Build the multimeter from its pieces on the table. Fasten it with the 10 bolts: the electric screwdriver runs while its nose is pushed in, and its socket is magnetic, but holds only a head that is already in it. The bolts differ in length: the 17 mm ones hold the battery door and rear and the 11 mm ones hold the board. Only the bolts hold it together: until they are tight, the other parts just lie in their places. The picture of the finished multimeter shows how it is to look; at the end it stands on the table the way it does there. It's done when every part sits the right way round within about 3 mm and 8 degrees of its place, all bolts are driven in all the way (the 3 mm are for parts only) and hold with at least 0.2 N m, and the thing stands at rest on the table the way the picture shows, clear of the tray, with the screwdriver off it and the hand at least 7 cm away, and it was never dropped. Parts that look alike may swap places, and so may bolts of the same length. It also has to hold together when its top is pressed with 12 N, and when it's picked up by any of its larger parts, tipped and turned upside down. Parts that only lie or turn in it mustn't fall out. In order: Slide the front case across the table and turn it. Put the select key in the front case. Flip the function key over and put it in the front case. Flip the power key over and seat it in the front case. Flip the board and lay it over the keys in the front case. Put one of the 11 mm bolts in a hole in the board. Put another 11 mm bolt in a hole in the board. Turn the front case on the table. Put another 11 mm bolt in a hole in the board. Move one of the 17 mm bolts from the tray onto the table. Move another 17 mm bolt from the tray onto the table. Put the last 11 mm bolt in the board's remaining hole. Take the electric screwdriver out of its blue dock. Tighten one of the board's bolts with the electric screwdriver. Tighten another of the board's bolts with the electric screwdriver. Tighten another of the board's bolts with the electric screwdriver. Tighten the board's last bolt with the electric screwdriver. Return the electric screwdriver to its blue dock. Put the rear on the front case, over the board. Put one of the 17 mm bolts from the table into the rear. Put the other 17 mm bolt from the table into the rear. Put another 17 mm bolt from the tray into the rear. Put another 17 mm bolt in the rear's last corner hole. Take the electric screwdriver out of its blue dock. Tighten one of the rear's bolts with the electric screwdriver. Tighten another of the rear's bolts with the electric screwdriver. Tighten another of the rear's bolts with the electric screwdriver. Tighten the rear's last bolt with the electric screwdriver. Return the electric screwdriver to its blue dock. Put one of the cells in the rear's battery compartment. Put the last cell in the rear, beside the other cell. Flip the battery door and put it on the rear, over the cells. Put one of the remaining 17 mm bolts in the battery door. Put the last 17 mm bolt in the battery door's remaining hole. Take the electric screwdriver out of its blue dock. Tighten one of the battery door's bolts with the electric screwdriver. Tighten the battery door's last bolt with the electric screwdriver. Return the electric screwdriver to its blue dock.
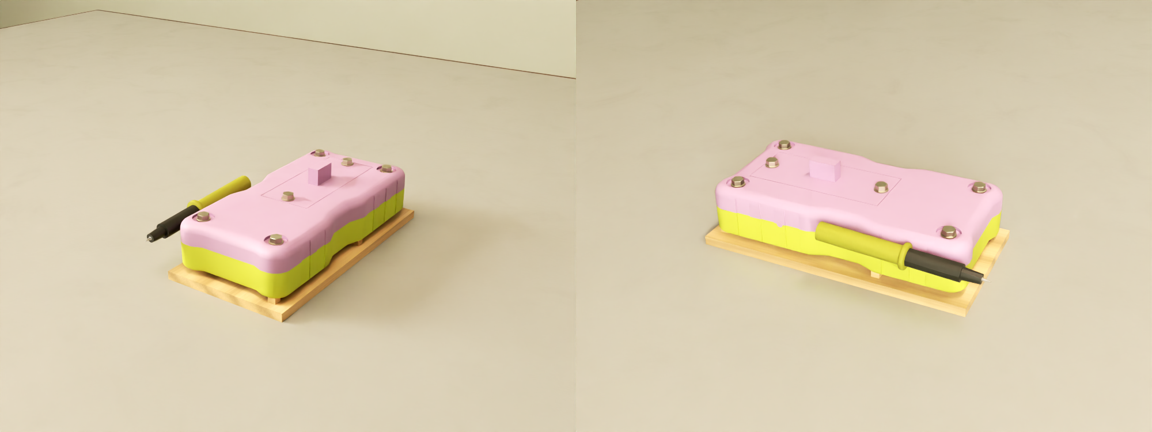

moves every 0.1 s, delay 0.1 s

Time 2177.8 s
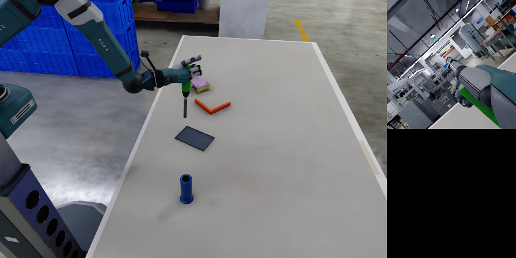C541 R502614474563502578578492437000t567595579i522547580m505547578e406540439

R496499553498491500500m500499494
R495499552498492499500
R496499552498492499500
R496499553498492499500
